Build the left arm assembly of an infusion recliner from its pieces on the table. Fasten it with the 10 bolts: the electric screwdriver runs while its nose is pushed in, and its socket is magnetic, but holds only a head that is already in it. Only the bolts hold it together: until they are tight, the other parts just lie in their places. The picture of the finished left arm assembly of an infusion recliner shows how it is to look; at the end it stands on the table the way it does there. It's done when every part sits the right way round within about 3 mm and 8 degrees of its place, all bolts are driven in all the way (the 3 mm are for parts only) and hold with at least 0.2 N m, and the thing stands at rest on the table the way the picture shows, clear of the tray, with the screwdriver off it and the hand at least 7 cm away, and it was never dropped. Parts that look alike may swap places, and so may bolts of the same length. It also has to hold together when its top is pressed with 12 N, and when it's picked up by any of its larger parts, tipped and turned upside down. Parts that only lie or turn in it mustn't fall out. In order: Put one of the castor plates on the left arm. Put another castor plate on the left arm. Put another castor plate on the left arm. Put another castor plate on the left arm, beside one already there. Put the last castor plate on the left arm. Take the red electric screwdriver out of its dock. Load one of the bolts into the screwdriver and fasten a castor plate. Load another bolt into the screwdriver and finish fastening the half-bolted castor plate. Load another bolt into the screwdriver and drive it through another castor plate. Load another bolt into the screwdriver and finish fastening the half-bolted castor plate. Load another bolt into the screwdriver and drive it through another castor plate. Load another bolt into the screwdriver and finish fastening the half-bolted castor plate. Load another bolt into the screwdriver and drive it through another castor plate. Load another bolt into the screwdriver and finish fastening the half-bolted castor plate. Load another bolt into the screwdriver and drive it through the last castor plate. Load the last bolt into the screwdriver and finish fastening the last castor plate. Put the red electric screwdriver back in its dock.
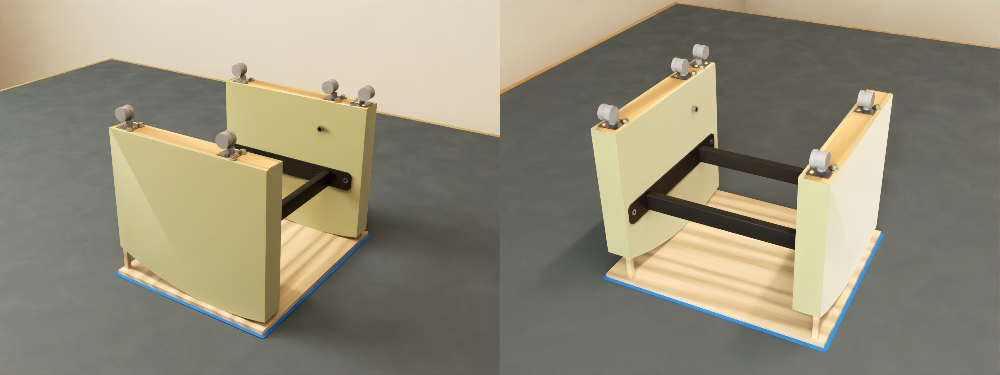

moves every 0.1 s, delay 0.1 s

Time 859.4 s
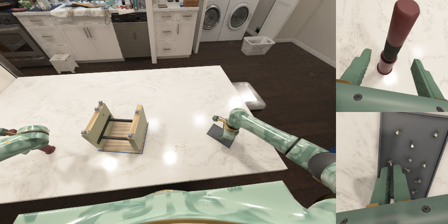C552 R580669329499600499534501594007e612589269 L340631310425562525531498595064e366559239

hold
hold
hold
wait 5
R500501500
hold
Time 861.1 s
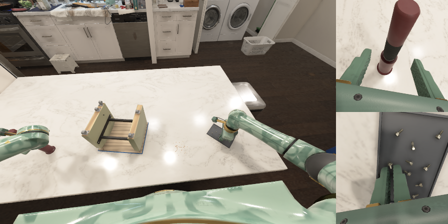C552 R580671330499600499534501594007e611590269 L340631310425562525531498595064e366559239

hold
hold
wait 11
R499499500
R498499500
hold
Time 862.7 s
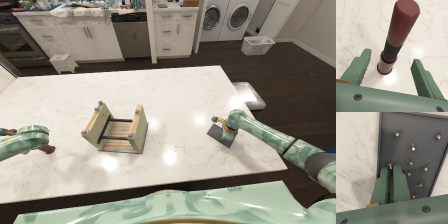C552 R580670330499600499534501594007e611590269 L340631310425562525531498595064e366559239

hold
hold
hold
hold
hold
hold
hold
hold
hold
hold
hold
hold
R501499500
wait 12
R499500500
hold
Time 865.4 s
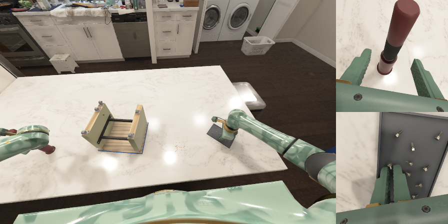C552 R580670330499600499534501594007e611590269 L340631310425562525531498595064e366559239

R500500499
hold
hold
R500500500
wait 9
R500499500
hold
hold
hold
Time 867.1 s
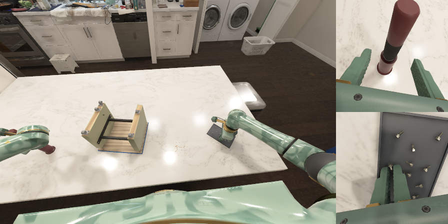C552 R580670330499600499534501594007e611590269 L340631310425562525531498595064e366559239

hold
hold
hold
hold
hold
hold
hold
hold
hold
hold
hold
hold
hold
hold
hold
hold
hold
hold
hold
hold
hold
hold
hold
R501499500
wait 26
R500500499500500500493
hold
hold
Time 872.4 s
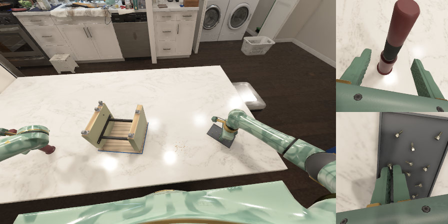C552 R580670330499600499534501594002e611590269 L340631310425562525531498595064e366559239

R500499500
hold
hold
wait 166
R500498500 L499501500500500500503
R500495500 L496503501
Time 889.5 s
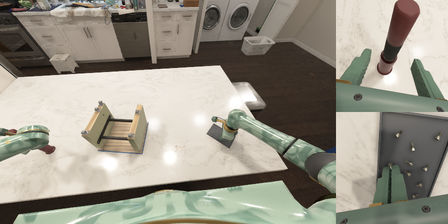C552 R580670330499600499534501594002e611590269 L340631310425562525531498595064e366559239

R498490500502500500500 L491506502500500500489
R494486501504501500500 L487510504
R488484504508501499500 L485512504500501500494
R480482507514502499500 L484513504
R472481510520503500500 L485512504500500500493
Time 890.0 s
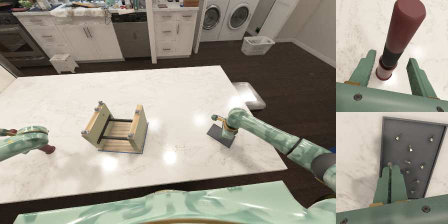C552 R577664331500600506535494594002e614588268 L335636312425562525531498595050e367562240

R466482512523504501500 L487510504
R460481513524505503500 L490508503
R456480513524505506500 L493506502
R454479512521504510500 L496503501
R454479511518502513500
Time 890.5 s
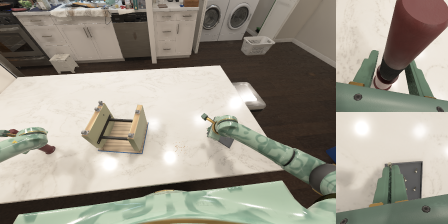C552 R557653338498589546543459580002e610594262 L328641314425562525531499595043e369565243

R453479510514499517500 L500499500500500500460
R452479509510496520500 L500499500500500500460
R452479509507493522500 L500499500500500500471
R454480508505489523500
R458482507503487522500 L500498500
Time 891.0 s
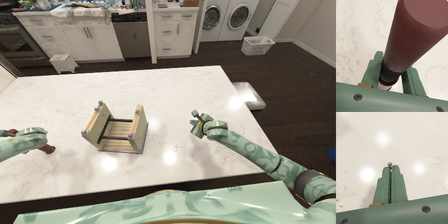C552 R531642343470570565556458572002e603600261 L328641314426562525531499595029e369565244

R465485505502488519500 L500496500
R475488503501490514500 L500490500
R484491501500493509500 L500484499
R491494501500496505500 L500477499
R497497500 L500470499
